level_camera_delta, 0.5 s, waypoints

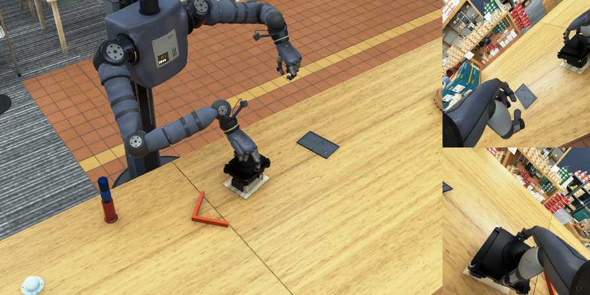R 87 1298 1362, 3 100 2, 74 -1 -67, 86, tips 15 -4 125, 23 97 126, 6 98 126, -10 43 56, -22 42 51. L 246 1151 1680, 0 100 0, -58 0 81, 8, tips 17 -30 106, 18 -64 108, 6 -43 74, -10 -40 66, -21 -39 60. Base. Camera 1415, 0 67 74, 100 1 0

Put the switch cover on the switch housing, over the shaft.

R500501500500500500510t500493499i500508499m500508500r501498502l501498502 L500500500500500500499t500499500i500500500m500500500r500500500l500500500 B500500500
